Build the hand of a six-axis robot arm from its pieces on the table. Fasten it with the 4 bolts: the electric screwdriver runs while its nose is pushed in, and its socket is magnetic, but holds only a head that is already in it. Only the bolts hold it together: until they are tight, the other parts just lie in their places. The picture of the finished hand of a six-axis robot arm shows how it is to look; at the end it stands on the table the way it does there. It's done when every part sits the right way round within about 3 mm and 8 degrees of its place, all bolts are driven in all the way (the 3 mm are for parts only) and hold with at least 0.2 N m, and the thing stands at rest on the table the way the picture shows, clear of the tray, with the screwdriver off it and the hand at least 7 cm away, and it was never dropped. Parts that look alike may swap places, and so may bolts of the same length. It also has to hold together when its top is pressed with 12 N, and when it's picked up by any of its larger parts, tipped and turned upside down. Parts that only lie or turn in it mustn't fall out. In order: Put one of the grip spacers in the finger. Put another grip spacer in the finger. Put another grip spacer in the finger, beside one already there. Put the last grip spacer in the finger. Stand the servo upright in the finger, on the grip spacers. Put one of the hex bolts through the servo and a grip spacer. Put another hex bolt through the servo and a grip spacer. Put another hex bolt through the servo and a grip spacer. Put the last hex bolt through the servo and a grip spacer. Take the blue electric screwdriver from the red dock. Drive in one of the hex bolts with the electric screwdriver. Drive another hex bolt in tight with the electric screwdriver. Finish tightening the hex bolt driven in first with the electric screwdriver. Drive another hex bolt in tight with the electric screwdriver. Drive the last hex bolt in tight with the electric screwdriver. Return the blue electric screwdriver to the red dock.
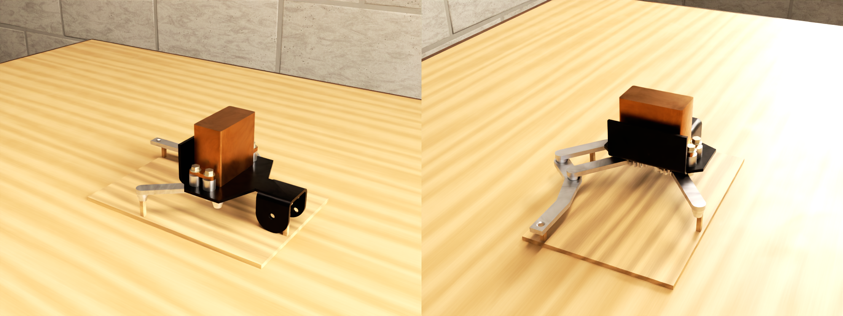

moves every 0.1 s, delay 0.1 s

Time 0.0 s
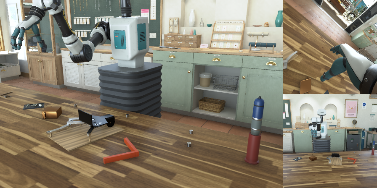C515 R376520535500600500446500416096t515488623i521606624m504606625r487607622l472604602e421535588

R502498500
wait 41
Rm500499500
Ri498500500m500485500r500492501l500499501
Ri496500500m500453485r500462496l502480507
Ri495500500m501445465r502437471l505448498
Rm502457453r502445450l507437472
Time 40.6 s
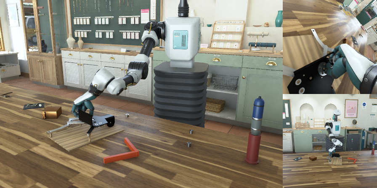C515 R434603521500600500402500518011t518528607i518564608m506544567r490541559l479541554e497557588

Rm500500505r500499505l500499504
Rm500500504l500499503
R502496501l500499502
R503494500r500500501
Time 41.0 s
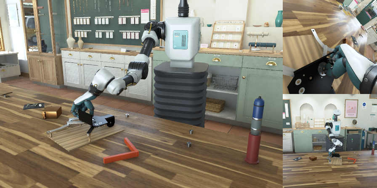C515 R434603521500600500402500518013t518527607i517566608m506543573r490540565l479539559e497557588

R503490501
R502485501t500498500i500502500
R501479501
R500474500
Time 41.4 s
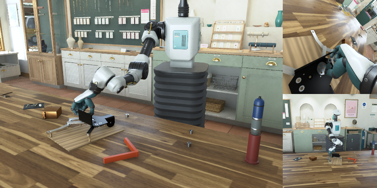C515 R434599521500600500402500518014t518526607i517567608m506544574r490540566l479539559e498557587

R500471500t499500500
R501472500
R501477500
R501484501
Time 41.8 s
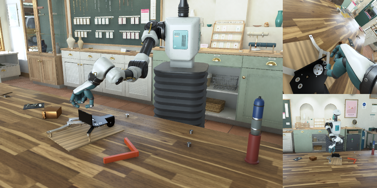C515 R434588521500600500402500518015t517526607i517568608m506544574r490540566l479539559e497555586

R501491501
hold
hold
hold
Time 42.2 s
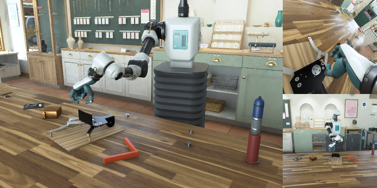C515 R434585521500600500402500518015t517526607i517568608m506544574r490540566l479539559e497554586

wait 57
R501496501
R501488501
R501479501
R504475502500497500500
R507477504500492500500
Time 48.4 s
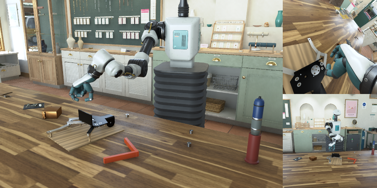C515 R434580521500600500402500518015t517526607i517568608m506544574r490540566l479539559e496553585

R510487508500487500500
R512495512500483500500
R513500512500481500500
R513500511500481500500
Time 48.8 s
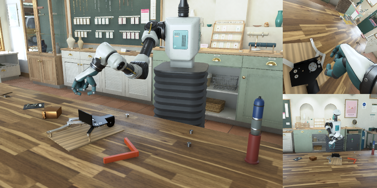C515 R438576524500600500400500498015t517526607i517568608m506544574r490540566l479539559e499561590

R514499511500481500500
R514498512500480500500
R514498512500480500500
R514498512500481500500
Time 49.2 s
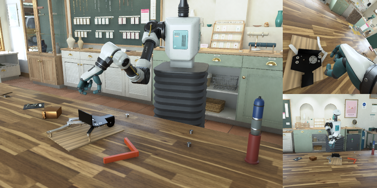C515 R443576529500600500405500469015t517526607i517568608m506544574r490540566l479539559e500569598

R515499512500481500500
R515499512500481500500
R514499511500481500500
R514499510500481500500
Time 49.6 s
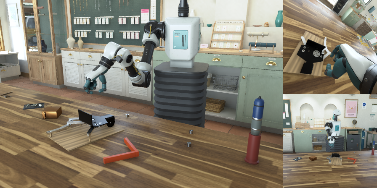C515 R449576534500600500417500444015t517526607i517568608m506544574r490540566l479539559e501574605

R514499511500481500500
R515499511500481500500
R515499511500481499500
R515500511500481499500
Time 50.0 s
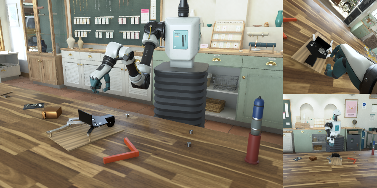C515 R455577538499600500436500423015t517526607i517568608m506544574r490540566l479539559e500578612

R515500511500481500500
R514500511500481500500
R514499511500481500500
R514499511500481499500
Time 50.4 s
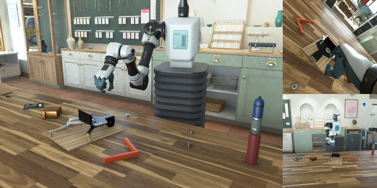C515 R460577543499600500460500408015t517526607i517568608m506544574r490540566l479539559e496580619

R515499511500481499500
R515499511500481500500
R515500511500480500500
R514500510500480499500
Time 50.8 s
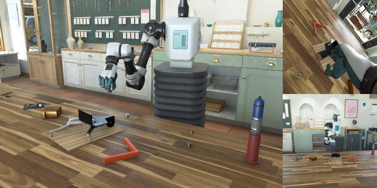C515 R466578547499600500487500401015t517526607i517568608m506544574r490540566l479539559e490581627

R514499510500481499500
R515499510500481499500
R515499510500481500500
R514499511500481500500
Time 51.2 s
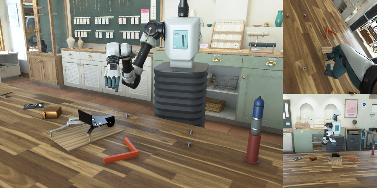C515 R472578551500600500516500401015t517526607i517568608m506544574r490540566l479539559e483580634

R514500512500481499500
R514500512500481499500
R514500512500481500500
R513500511500481500500
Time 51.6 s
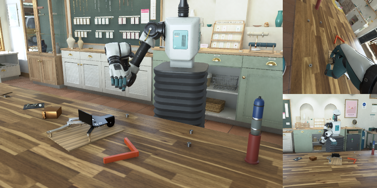C515 R477579556500600500542500409015t517526607i517568608m506544574r490540566l479539559e476577640

R512500510500482499500
R510499509500484499500
R509499507500488500500
R507499505500492500500
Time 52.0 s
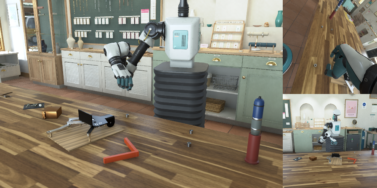C515 R481579561500600500563500423015t517526607i517568608m506544574r490540566l479539559e473575642

hold
hold
R501499500500500500500
hold
hold
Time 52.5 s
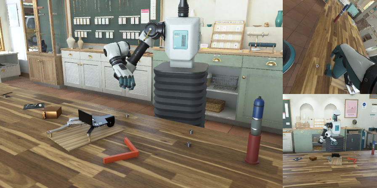C515 R482579561500600500567500426015t517526607i517568608m506544574r490540566l479539559e472575643

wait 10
R501504499
R502513499
R501525500
R499536501
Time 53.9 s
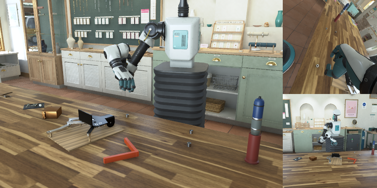C515 R482585561500600500567500426015t517526607i517568608m506544574r490540566l479539559e476577644

R499542500
R501543499
R502541499
R502537499
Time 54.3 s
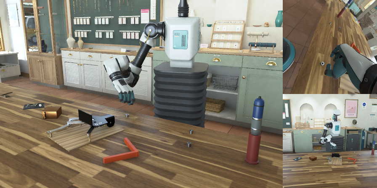C515 R482603561500600501567500426015t517526607i517568608m506544574r490540566l479539559e485582647

R501531499
R501524500
R501517501
R501511501
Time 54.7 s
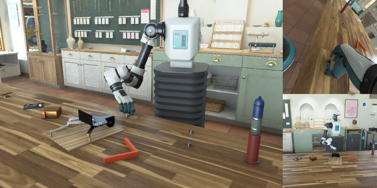C515 R482615561500600500567500426015t517526607i517568608m506544574r490540566l479539559e490584648

R500507500
R500502500
hold
hold
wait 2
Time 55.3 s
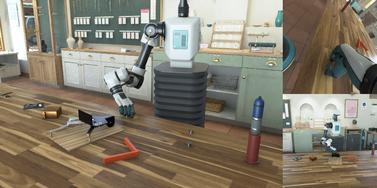C515 R482617561500600500567500426015t517526607i517568608m506544574r490540566l479539559e491585649

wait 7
Rt500503500i500497500
Rt501505500i501495500
Ri501495500
Ri500495500
Ri500495500
Rt500501500i500495500
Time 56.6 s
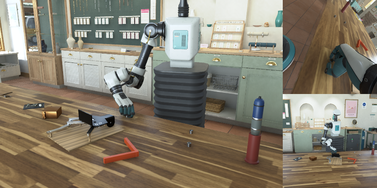C515 R482617561500600500567500426007t518531607i518562608m506544574r490540566l479539559e491585649

Rt500502500i501494500
Rt500499499i501499499
Rt500502498i501497498m500500498r500500499l500500499
Rt500503498m500500497r500500497l500500497
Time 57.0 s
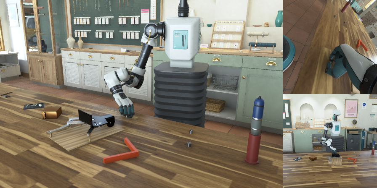C515 R482617561500600500567500426006t518530607i519559608m506544574r490540566l479539559e491585649

Rt500505498i500496498m500500497l501500497
Rt500503499m500500497r500500497
Rm500500497r500500497l501501498
Ri501495498m500500497l500500498
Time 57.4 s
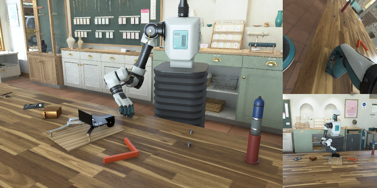C515 R482617561500600500567500426004t518532606i518559608m506544570r490540562l480539556e491585649

Rm500500497r500500497l500500498
Rm500500497l500500498
Rm500500497r500501498
Rl500501499
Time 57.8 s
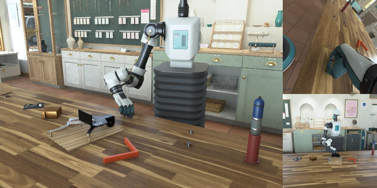C515 R482617561500600500567500426004t518533606i518560608m507544566r491540559l479539554e491585649

Rm500501498l500501499
Rr499501499
Rl500501499
Rr499501499
Rr500501499
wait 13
Rt501502499
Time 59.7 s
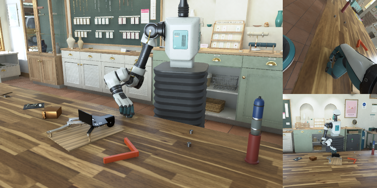C515 R482617561500600500567500426005t518533606i518560608m507545564r490542557l479541552e491585649

hold
hold
R501493500t500502499
R502483500
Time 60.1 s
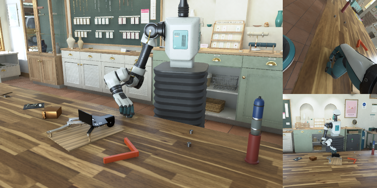C515 R482616561500600500567500426005t519532606i518559608m507545564r490542557l479541552e491585649

R500474500500502500500
R497470501500504500500
R492474503500509500500
R486483506500515500500
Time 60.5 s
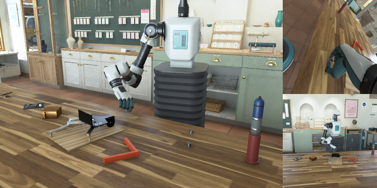C515 R480605561500600500562500422005t519532606i518559608m507545564r490542557l479541552e485582650

R481491508500518500500
R479494509500519500500
R479495509500519500500
R480495508500519500500
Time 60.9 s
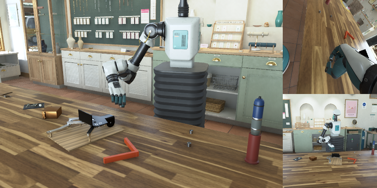C515 R471603565500600500539500408005t519532606i518559608m507545564r490542557l479541552e476577660

R479495507500519500500
R479495507500519500500
R479494507500519501500t499502499
R478493507500520501500
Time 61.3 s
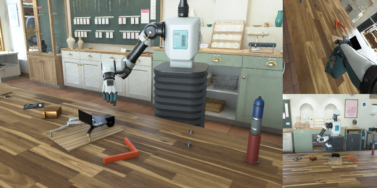C515 R462601568500600500512500401005t519532606i518559608m507545564r490542557l479541552e469570668

R478493506500520501500
R478493506500519500500
R479493507500519500500
R479494508500519501500
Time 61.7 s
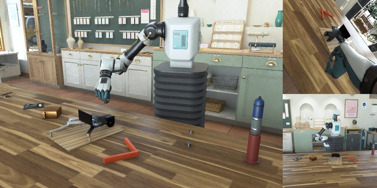C515 R452599571500600500483500401005t518533606i518559608m507545564r490542557l479541552e463563673

R481495508500519501500
R481495508500519500500
R480494508500519500500
R479493507500519500500
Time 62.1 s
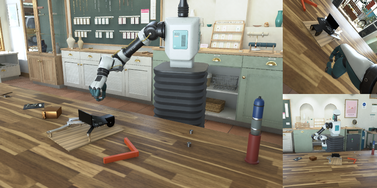C515 R443597574500600500457500410005t518533606i518559608m507545564r490542557l479541552e459556677

R480494507500520500500
R480495507500520501500
R481494508501519501500
R481493508501519500500
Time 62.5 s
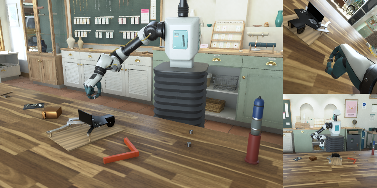C515 R434595577500600500433500426005t518533606i518559608m507545564r490542557l479541552e457554677

R481493507500519500500
R481494507500519501500
R480494507500519501500
R480494506500519500500
